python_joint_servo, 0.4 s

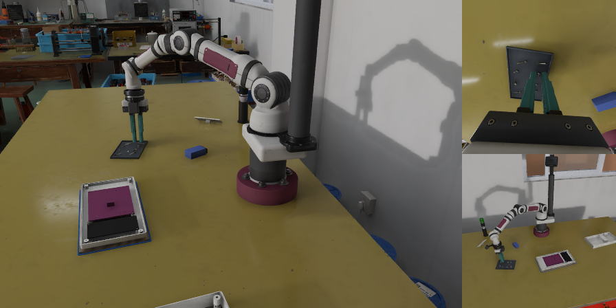R joints 51 67 52 -16 77 -155, 348 -398 792, 2 11 -99, -98 19 0, 12. Camera 314 918 1303, -20 -89 -41, -97 22 0
arm.servo_j([0.892, 1.161, 0.915, -0.282, 1.351, -2.697])
arm.gripper.move(0.012)

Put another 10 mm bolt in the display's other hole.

arm.servo_j([0.891, 1.164, 0.919, -0.278, 1.338, -2.691])
